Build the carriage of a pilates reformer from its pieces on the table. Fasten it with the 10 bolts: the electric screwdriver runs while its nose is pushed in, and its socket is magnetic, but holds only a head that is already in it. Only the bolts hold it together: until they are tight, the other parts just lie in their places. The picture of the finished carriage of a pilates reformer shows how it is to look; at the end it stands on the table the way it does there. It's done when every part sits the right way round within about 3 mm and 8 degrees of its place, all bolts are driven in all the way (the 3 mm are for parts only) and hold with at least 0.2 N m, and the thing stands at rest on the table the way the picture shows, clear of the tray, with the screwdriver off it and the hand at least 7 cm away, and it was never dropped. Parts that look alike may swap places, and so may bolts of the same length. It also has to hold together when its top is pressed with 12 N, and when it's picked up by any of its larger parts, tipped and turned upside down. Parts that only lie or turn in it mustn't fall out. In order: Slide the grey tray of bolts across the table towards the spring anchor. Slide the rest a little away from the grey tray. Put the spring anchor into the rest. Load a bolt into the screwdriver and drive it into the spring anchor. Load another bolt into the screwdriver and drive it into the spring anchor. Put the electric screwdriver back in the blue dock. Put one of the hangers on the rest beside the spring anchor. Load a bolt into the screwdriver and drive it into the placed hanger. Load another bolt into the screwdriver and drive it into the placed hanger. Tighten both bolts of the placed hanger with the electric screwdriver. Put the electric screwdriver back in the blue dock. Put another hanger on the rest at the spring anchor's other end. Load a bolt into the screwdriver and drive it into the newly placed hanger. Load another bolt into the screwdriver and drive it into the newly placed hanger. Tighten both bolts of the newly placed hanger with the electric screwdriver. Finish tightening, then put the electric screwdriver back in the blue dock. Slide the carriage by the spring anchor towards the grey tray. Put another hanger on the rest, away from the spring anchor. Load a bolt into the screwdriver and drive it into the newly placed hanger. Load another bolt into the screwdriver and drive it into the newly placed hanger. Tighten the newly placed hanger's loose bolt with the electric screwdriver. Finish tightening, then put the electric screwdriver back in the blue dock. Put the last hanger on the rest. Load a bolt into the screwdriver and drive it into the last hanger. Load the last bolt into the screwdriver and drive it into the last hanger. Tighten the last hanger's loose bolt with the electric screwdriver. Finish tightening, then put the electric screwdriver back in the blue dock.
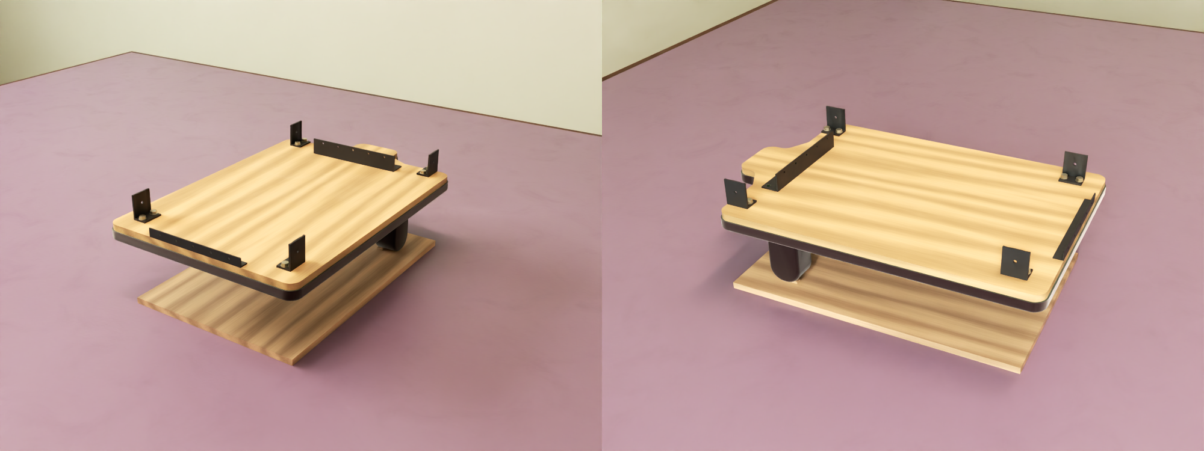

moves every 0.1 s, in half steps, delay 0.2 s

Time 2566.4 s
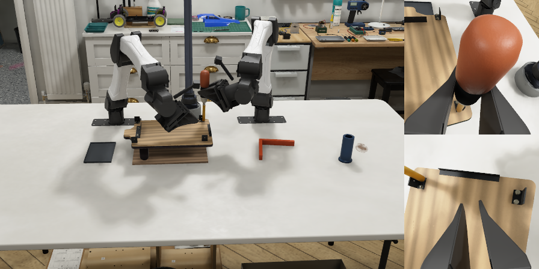C526 R492669631560573532540507408018 L495650658412538527528496596029

L507566496506502475500
L508570498507502473500
hold
L505530501499502487500
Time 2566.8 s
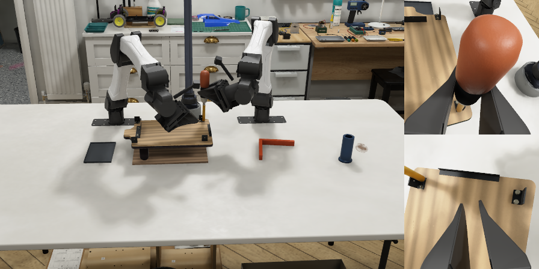C526 R492669631560573532540507408018 L495652658412539527527495596029

L506478506493502504500
L504456507490502511500
L503456510488502512500
L501462509
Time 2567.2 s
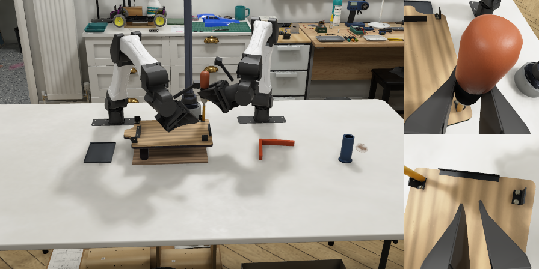C526 R492669631560573532540507408018 L495650658411538527527495596029

hold
hold
hold
hold
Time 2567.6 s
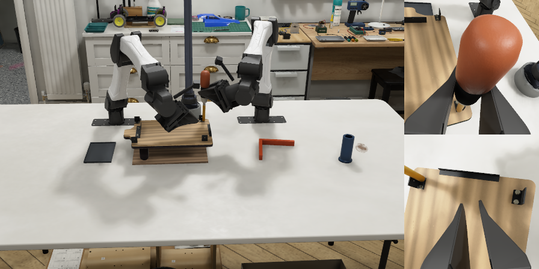C526 R492669631560573532540507408018 L495650658411537527528496596029

hold
hold
hold
hold
hold
